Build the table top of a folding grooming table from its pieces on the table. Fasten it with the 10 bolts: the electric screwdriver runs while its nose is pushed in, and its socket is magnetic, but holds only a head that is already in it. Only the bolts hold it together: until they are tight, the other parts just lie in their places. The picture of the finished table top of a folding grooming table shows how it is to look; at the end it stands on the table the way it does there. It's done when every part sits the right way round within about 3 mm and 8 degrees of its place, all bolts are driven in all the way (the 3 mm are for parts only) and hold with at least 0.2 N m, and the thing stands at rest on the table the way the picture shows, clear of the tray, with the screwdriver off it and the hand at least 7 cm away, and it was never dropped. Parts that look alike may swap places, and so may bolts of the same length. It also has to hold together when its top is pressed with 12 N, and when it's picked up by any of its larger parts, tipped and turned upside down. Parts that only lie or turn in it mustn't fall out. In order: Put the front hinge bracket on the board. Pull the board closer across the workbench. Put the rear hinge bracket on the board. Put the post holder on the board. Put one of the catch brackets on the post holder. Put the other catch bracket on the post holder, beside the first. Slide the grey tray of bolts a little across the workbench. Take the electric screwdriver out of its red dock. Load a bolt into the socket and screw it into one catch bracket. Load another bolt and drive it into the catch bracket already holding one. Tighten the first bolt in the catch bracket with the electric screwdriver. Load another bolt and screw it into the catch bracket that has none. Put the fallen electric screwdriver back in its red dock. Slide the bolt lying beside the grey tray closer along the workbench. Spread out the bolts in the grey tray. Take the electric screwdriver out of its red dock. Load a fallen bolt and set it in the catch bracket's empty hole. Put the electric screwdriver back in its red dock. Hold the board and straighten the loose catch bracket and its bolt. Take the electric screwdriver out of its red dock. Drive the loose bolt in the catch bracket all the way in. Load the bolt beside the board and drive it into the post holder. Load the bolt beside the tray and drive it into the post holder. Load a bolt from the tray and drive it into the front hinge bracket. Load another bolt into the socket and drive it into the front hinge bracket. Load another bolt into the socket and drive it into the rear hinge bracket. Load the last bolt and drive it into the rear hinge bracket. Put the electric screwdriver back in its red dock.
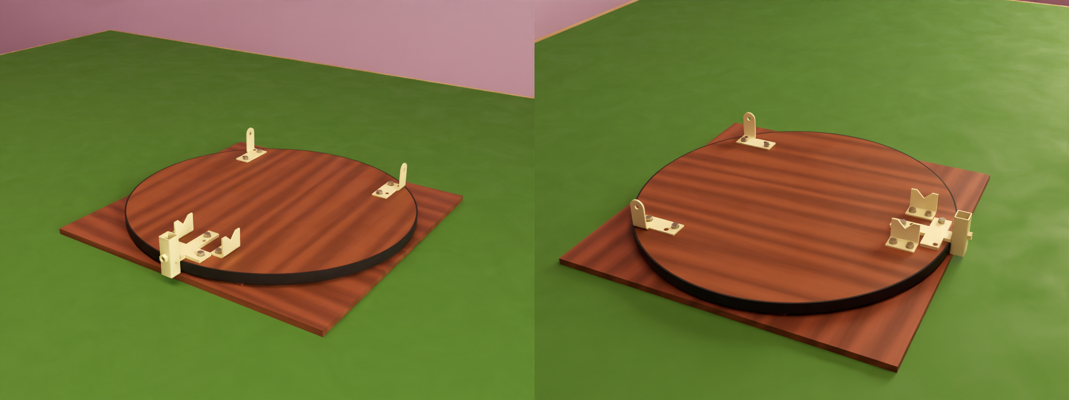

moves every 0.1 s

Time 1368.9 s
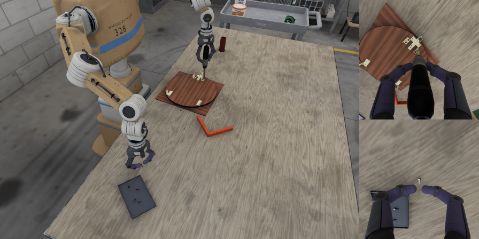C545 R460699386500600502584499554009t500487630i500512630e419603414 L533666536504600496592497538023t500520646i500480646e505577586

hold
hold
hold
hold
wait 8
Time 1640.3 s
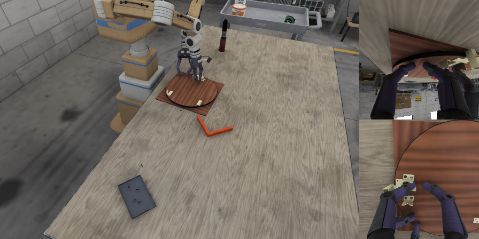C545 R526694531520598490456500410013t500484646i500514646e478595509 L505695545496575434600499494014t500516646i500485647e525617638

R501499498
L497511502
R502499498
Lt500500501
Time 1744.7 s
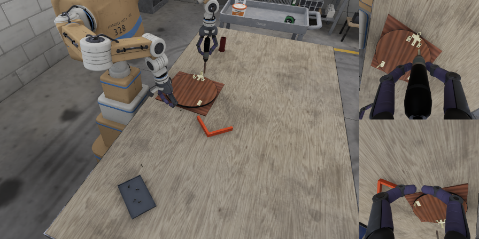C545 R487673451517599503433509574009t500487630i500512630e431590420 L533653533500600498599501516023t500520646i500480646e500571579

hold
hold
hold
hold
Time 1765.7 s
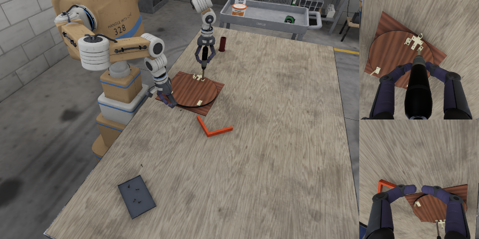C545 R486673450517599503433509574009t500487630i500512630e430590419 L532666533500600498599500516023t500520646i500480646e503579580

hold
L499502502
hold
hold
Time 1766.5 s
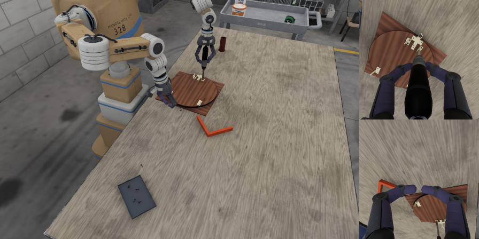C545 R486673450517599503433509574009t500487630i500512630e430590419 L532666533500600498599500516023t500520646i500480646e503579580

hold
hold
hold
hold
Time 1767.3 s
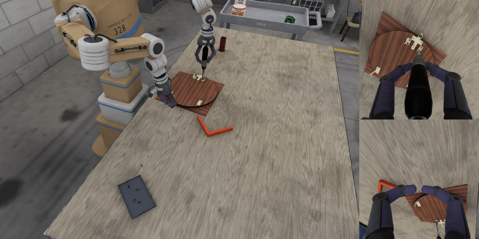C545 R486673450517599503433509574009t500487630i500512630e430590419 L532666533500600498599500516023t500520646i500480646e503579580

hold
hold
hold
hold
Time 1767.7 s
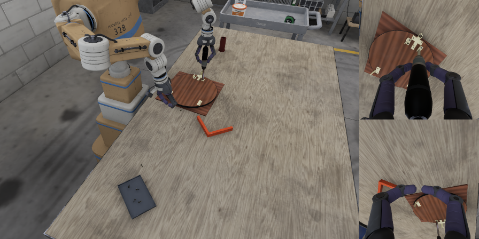C545 R486673450517599503433509574009t500487630i500512630e430590419 L532666533500600498599500516023t500520646i500480646e503579580

hold
L498503502500501500500
hold
L498502503500500500500
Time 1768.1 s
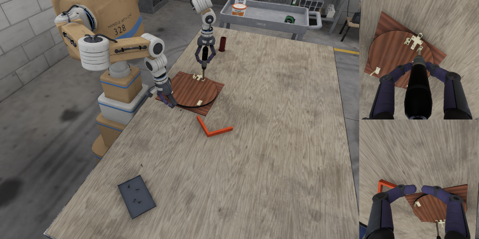C545 R486673450517599503433509574009t500487630i500512630e430590419 L532666533501600498599500515023t500520646i500480646e503579580

hold
hold
hold
hold
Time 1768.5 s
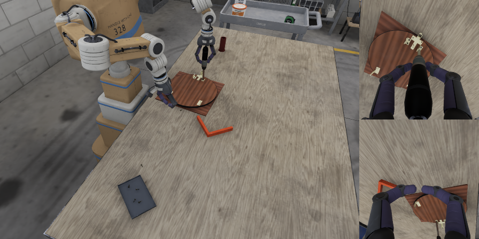C545 R486673450517599503433509574009t500487630i500512630e430590419 L532666533501600497599500515023t500520646i500480646e504579581

hold
hold
L498501502
L498500502
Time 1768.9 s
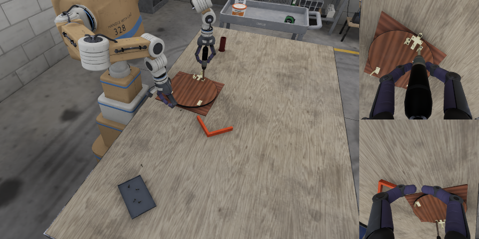C545 R486673450517599503433509574009t500487630i500512630e430590419 L532666533501600497599500515023t500520646i500480646e504579581

L498499503
L498498503
L499498502
L499497502
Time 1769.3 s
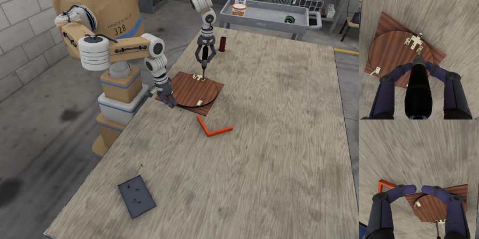C545 R486673450517599503433509574009t500487630i500512630e430590419 L532665533500600497599500515023t500520646i500480646e504578581

hold
hold
hold
hold
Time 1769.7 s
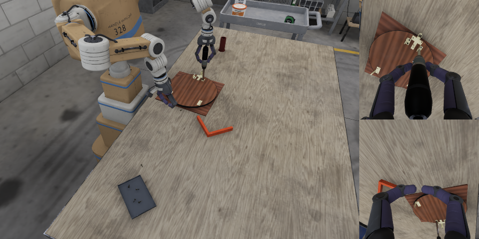C545 R486673450517599503433509574009t500487630i500512630e430590419 L532665533500600497599500515023t500520646i500480646e504578581

hold
hold
hold
hold
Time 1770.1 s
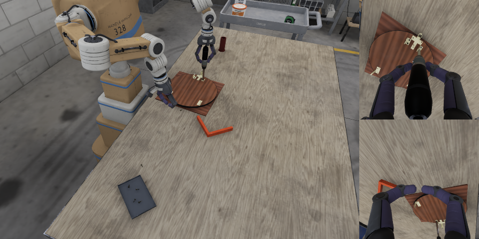C545 R486673450517599503433509574009t500487630i500512630e430590419 L532665533500600497599500515023t500520646i500480646e504578581

hold
hold
hold
hold
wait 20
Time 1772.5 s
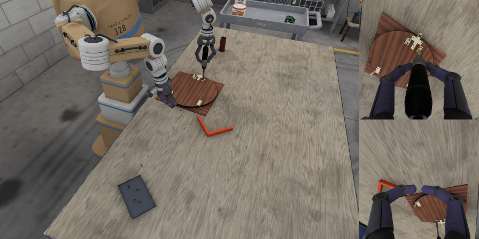C545 R486673450517599503433509574009t500487630i500512630e430590419 L532665533500600497599500515023t500520646i500480646e504578581

hold
hold
hold
hold
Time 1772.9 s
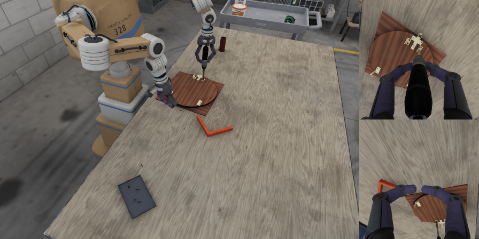C545 R486673450517599503433509574009t500487630i500512630e430590419 L532665533500600497599500515023t500520646i500480646e504578581

hold
hold
hold
hold
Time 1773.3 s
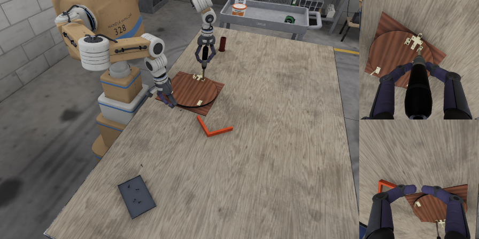C545 R486673450517599503433509574009t500487630i500512630e430590419 L532665533500600497599500515023t500520646i500480646e504578581

hold
hold
hold
hold
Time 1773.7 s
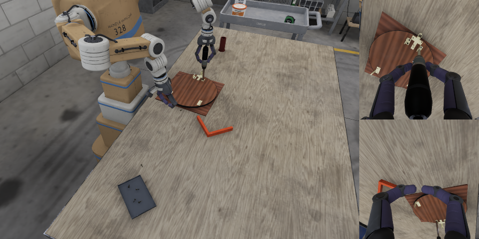C545 R486673450517599503433509574009t500487630i500512630e430590419 L532665533500600497599500515023t500520646i500480646e504578581

hold
hold
hold
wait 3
L499499501
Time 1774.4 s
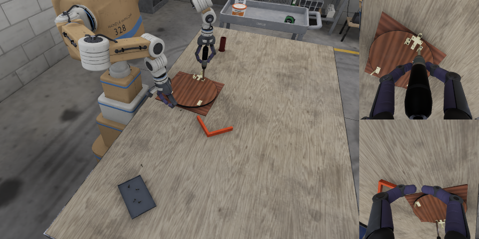C545 R486673450517599503433509574009t500487630i500512630e430590419 L532665533500600497599500515023t500520646i500480646e504578581

hold
L499500501
hold
L499501502
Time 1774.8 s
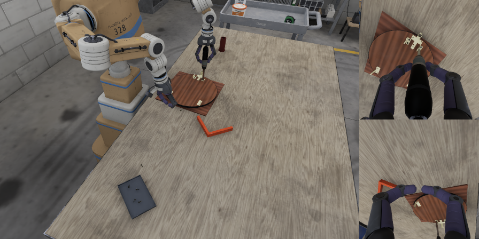C545 R486673450517599503433509574009t500487630i500512630e430590419 L532666533500600498599500515023t500520646i500480646e503579580

hold
L500501502
hold
L499501502
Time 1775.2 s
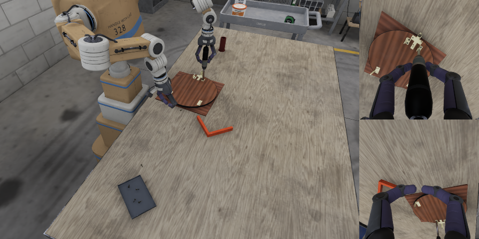C545 R486673450517599503433509574009t500487630i500512630e430590419 L532666533500600498599500515023t500520646i500480646e503579580

hold
R499498501
hold
hold
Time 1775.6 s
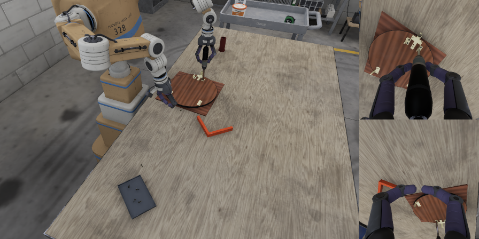C545 R486673450517599503433509574009t500487630i500512630e430590419 L532666533500600498599500515023t500520646i500480646e503579580

hold
hold
hold
hold
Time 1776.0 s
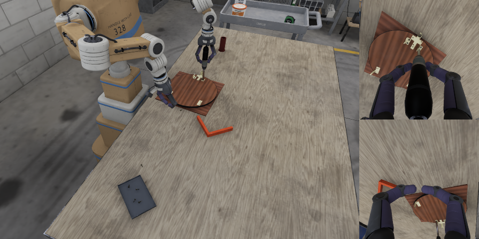C545 R486673450517599503433509574009t500487630i500512630e430590419 L532666533500600498599500515023t500520646i500480646e503579580

hold
hold
hold
hold
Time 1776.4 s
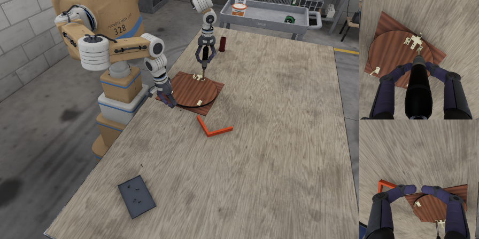C545 R486673450517599503433509574009t500487630i500512630e430590419 L532666533500600498599500515023t500520646i500480646e503579580

hold
hold
hold
hold
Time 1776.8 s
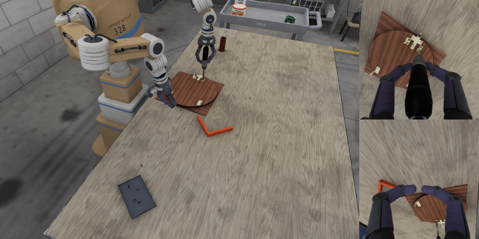C545 R486673450517599503433509574009t500487630i500512630e430590419 L532666533500600498599500515023t500520646i500480646e503579580

hold
hold
hold
hold
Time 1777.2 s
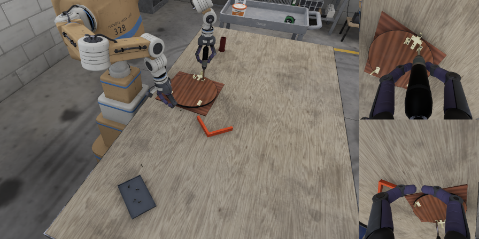C545 R486673450517599503433509574009t500487630i500512630e430590419 L532666533500600498599500515023t500520646i500480646e503579580

L499502502
L499503502
L499505502
L498506502
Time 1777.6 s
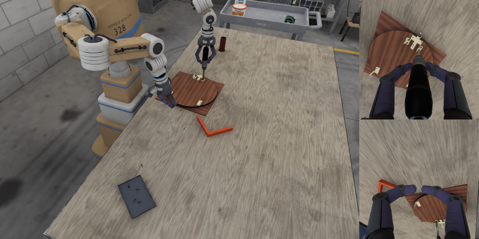C545 R486673450517599503433509574009t500487630i500512630e430590419 L532666533500600498599500515023t500520646i500480646e503579580

L498506502
L499507502
L499508502
L498509502t500475488i500534483
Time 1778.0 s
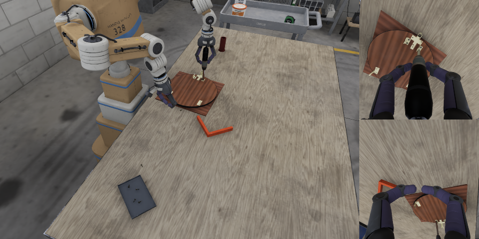C545 R485673450517599503433509574009t500487630i500512630e430590419 L532667533500600498599500515023t500520646i500480645e503580580

hold
L499509502
hold
Lt500476489
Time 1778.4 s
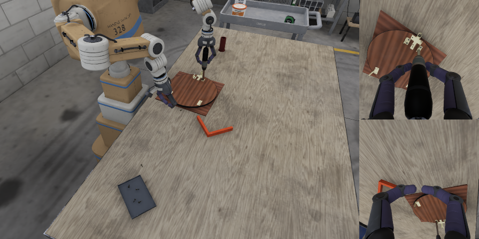C545 R486673450517599503433509574009t500487630i500512630e430590419 L532667533500600498599500515023t500519645i500479645e503580579

hold
hold
hold
hold
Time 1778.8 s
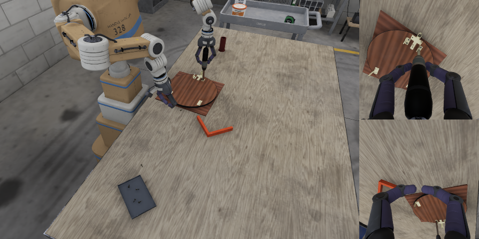C545 R486673450517599503433509574009t500487630i500512630e430590419 L532667533500600498599500515023t500519646i500479645e503580579

hold
hold
hold
hold
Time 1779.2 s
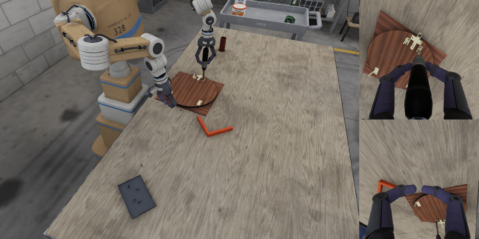C545 R486673450517599503433509574009t500487630i500512630e430590419 L532667533500600498599500515023t500519646i500479645e503580579

hold
hold
hold
hold
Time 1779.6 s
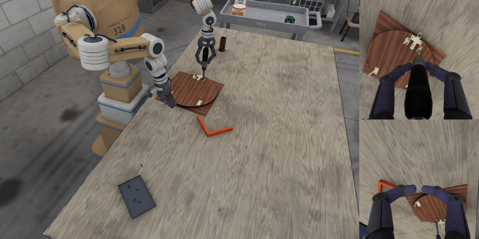C545 R486673450517599503433509574009t500487630i500512630e430590419 L532667533500600498599500516023t500519646i500479645e503580579

hold
hold
hold
hold
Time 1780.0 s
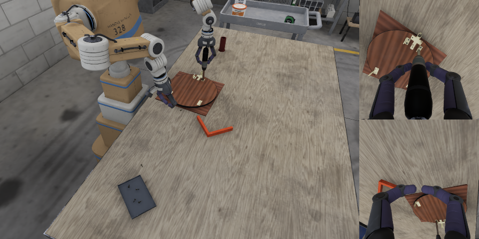C545 R486673450517599503433509574009t500487630i500512630e430590419 L532667533500600498599500515023t500519646i500479645e503580579

L498506502
L498502502
L498497502
L499491502
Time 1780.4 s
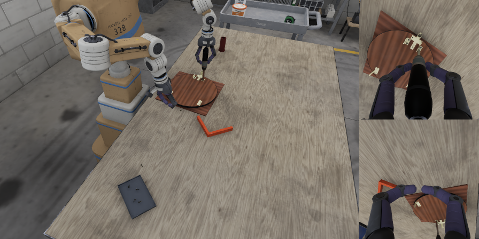C545 R486673450517599503433509574009t500487630i500512630e430590419 L532667533500600498599500515023t500519646i500479646e503579580

L499487502
L499479501
L498476501i500534483
L497485502
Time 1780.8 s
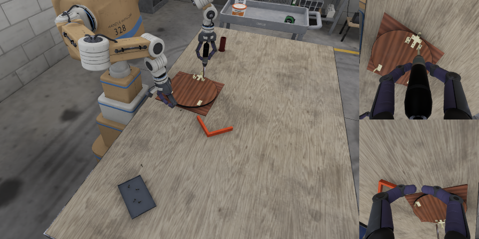C545 R486673450517599503433509574009t500487630i500512630e430590419 L532659533500600498599500515023t500520646i500479646e502575580

L498494502
hold
hold
hold
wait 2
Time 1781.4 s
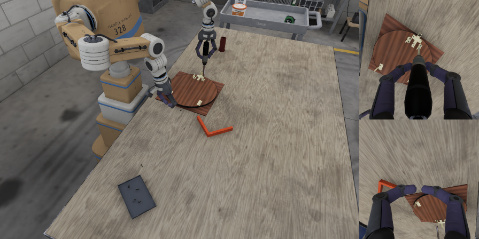C545 R486673450517599503433509574009t500487630i500512630e430590419 L532658533500600498599500515023t500520646i500479646e502574580

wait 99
L499498502
L502498506
L505498511
L504498510
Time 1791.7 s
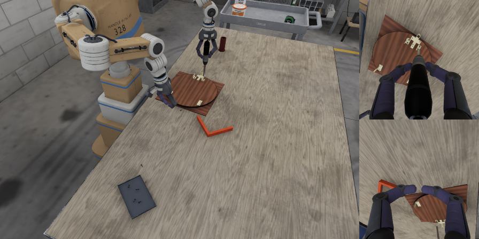C545 R486673450517599503433509574009t500487630i500512630e430590419 L534658535500600498599500515023t500520646i500479646e503574581

hold
L499498502
hold
L498498502
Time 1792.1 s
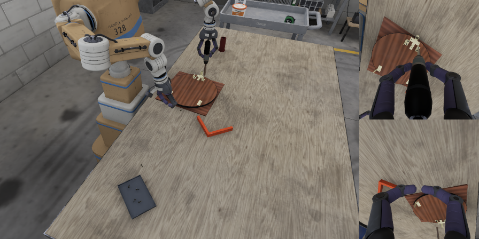C545 R486673450517599503433509574009t500487630i500512630e430590419 L534658536500600498599500515023t500520646i500479646e503574582

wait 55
Li500535482
hold
L499500502
L498502503
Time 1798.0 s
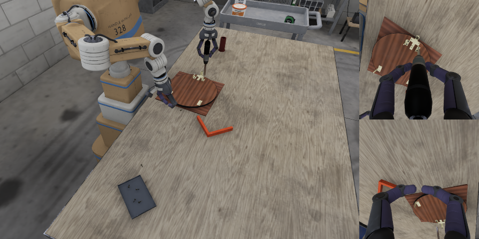C545 R486673450517599503433509574009t500487630i500512630e430590419 L534659536500600498599500515023t500520646i500479646e503575582

L498503503
L498504503
L498504503
L498503502
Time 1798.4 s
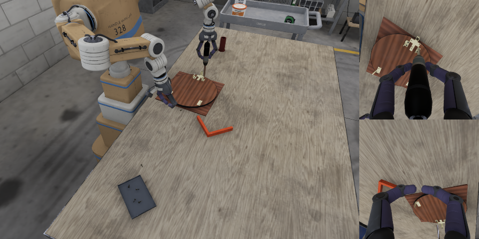C545 R486673450517599503433509574009t500487630i500512630e430590419 L534661536500600498599500515023t500520646i500479646e504576583

L498503502
L498503502
L498504501
L499503501
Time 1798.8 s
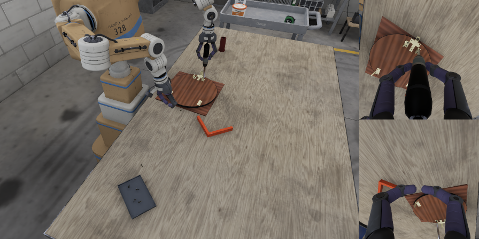C545 R486673450517599503433509574009t500487630i500512630e430590419 L534664536500600498599500515023t500520646i500479646e504577583

L499502502
L499502502
L499502502
L500501501
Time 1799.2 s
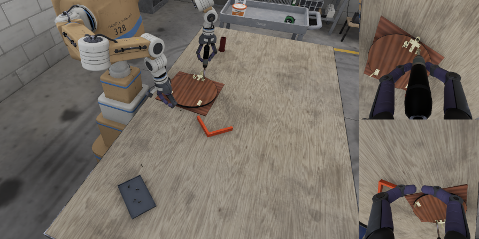C545 R486673450517599503433509574009t500487630i500512630e430590419 L534665536500600498599500515023t500520646i500479646e504578583

L500501501
L499502502
hold
L498501503
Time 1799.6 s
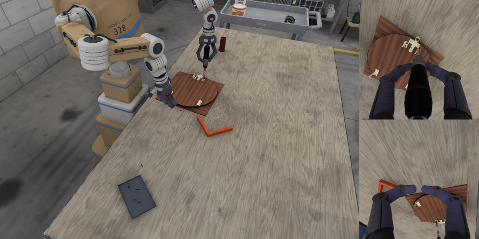C545 R486673450517599503433509574009t500487630i500512630e430590419 L534666536500600498599500515023t500519646i500479646e504579583

hold
L498501501
L499501501
L499502501
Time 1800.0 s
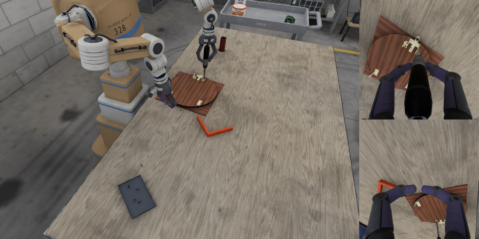C545 R486673450517599503433509574009t500487630i500512630e430590419 L534666536500600498599500515023t500520646i500479646e505579583

L499503502
L499504502
L499505502
L498505502
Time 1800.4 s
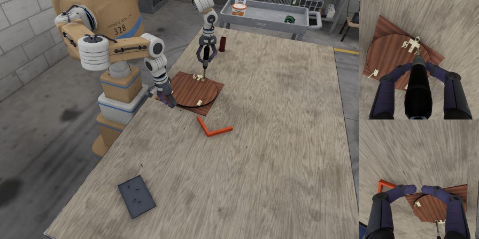C545 R486673450517599503433509574009t500487630i500512630e430590419 L534667536500600498599500515023t500519646i500479646e505580582

L498504503
L498505503
L499506502
hold
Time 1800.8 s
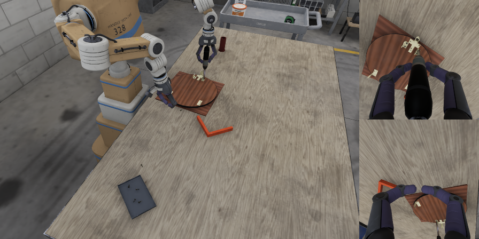C545 R486673450517599503433509574009t500487630i500512630e430590419 L534667536501600498599500516023t500519646i500479646e505580583

hold
hold
hold
hold
